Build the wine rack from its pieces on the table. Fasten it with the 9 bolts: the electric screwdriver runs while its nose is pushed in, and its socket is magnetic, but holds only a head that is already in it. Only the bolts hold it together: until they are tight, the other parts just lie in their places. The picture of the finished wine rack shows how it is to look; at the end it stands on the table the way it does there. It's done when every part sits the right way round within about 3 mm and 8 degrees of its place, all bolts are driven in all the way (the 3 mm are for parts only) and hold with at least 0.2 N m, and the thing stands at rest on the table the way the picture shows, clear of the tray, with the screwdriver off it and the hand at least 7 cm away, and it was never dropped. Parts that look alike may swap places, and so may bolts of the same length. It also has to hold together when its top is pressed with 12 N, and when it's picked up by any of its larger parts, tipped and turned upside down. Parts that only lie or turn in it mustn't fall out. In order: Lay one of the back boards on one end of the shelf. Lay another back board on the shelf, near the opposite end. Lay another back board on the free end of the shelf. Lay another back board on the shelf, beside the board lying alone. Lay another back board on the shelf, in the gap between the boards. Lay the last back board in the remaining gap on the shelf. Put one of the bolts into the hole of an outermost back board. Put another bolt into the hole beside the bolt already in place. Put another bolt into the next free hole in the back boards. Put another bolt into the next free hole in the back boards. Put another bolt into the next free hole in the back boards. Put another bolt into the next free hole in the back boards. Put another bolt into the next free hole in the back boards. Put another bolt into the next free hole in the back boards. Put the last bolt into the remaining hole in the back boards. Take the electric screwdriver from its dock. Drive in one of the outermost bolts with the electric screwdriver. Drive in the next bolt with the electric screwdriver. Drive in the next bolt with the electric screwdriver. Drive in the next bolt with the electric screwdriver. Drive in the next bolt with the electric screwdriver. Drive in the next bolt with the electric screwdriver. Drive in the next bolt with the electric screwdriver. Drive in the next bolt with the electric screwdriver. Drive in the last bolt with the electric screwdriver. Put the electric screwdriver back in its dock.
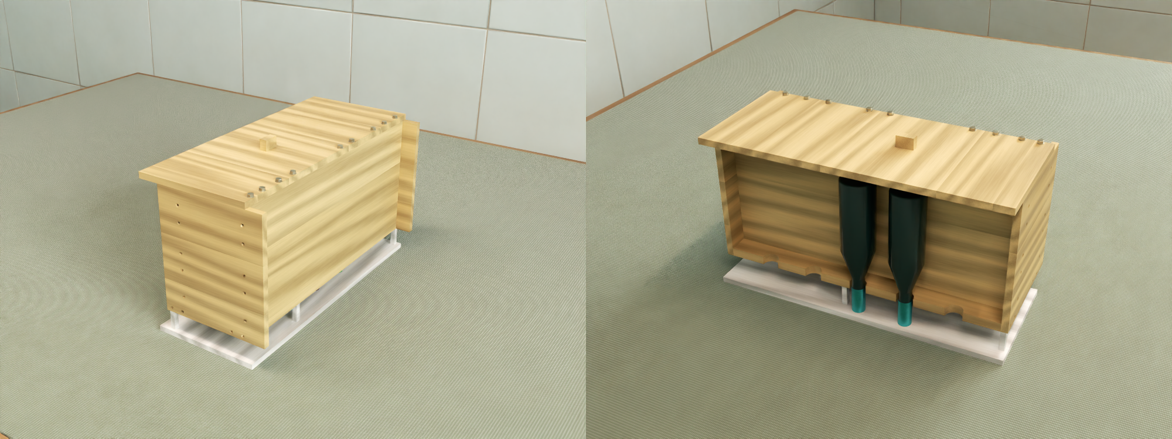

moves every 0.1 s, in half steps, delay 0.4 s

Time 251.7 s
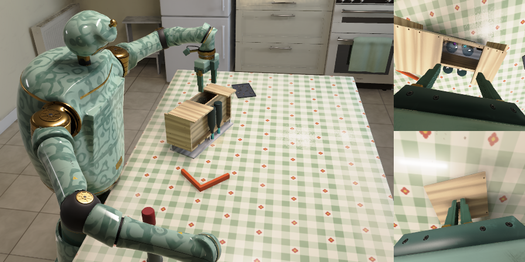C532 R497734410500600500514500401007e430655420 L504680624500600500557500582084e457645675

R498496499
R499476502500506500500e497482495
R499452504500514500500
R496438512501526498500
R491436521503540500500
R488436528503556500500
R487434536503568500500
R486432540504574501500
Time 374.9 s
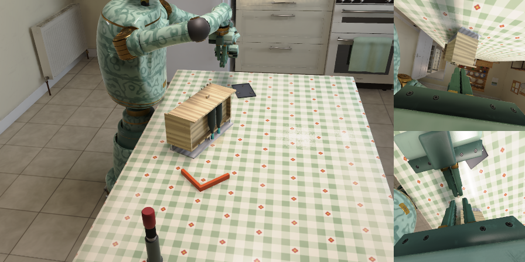C532 R522681695500600500596501472016e496621628 L522689697474535410596500472002e502675811

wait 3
R500498500500500500496
R499506502e503512500
R498518503
R498520503
R499516502
R500510500
R498508499
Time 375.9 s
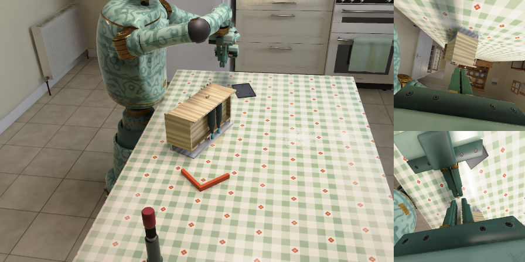C532 R522683696500600500596501472012e496623628 L522689697474535410596500472002e502675811

hold
hold
R499500502500500500495
hold
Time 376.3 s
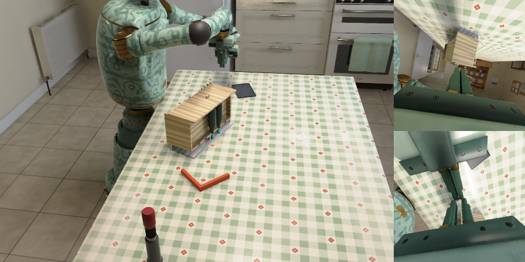C532 R522686696499600500596501472012e497625628 L522689697474535410596500472002e502675811

R499500502500500500497
hold
hold
hold
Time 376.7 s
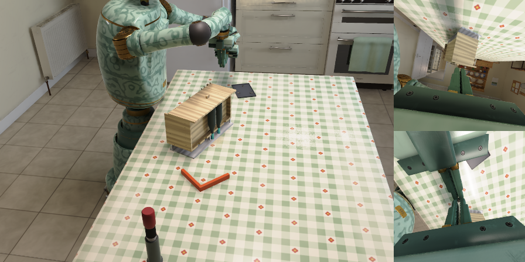C532 R521686696499600500596501472006e497625628 L522689698474535410596500472002e502675811

hold
hold
L498498499500500500518
hold
hold
R498498499
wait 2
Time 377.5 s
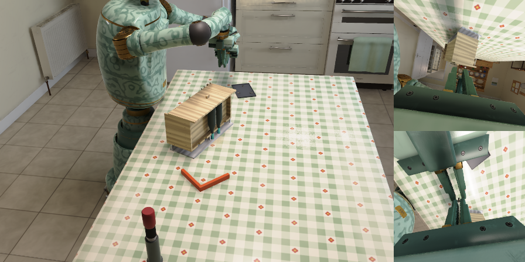C532 R521686696499600500596501472006e497625628 L522689697474535410596500472020e502675811

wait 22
R498496496 L501502506
R493482487 L506508525
R484472472 L513514541502498504500
R471478446 L516518544509492517500
R462490423 L518522538519482533500
R459498411 L522526527530472549500
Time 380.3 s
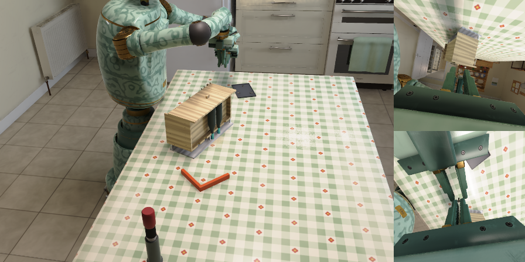C532 R521685695499600500596501472006e496624627 L522690698474535410596500472020e501675812

R456500408 L523528523535464559500
R454500410 L523528523537460566500
R453500411 L521530525537456566500
R453502411 L524530524537452563500
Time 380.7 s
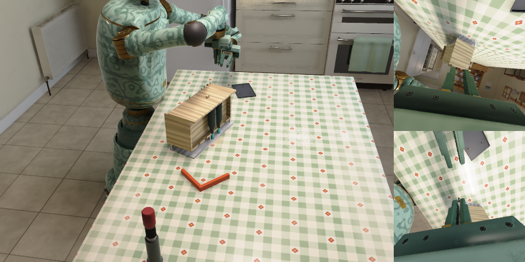C532 R515682683500600501596500472006e489622612 L527694707476540411597519483020e500671816

R454500410 L524530524535448562500
R454500410 L523530526535446562500e516464500
R456500411 L523530526534444560500
R457500409 L526528526532438556500
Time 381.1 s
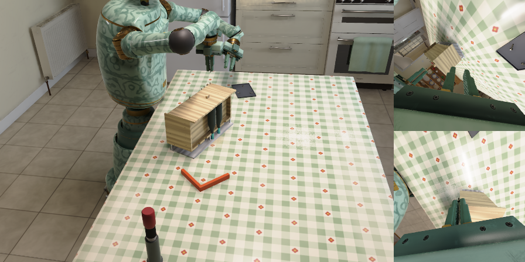C532 R505682663500600501596500472006e476622594 L532701712481554418575562523020e502664817

R456500408 L524528524532436553500
R454500410 L523530526531436551500
R456500414 L523530526530434549500
R460502422 L523528526527430547500
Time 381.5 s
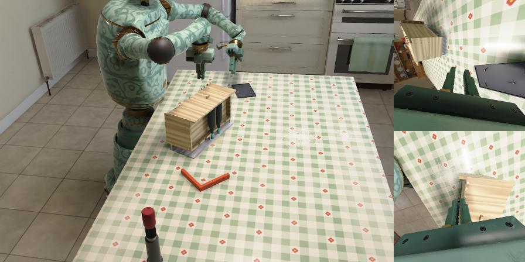C532 R495682644500600501596500472006e456625579 L538708718486567427525574562020e505657817

R467504435 L523528526525426543500e514468488
R477508456 L523528526526424541500
R486514473 L523526526524424540500
R494514488 L523526526521426535500
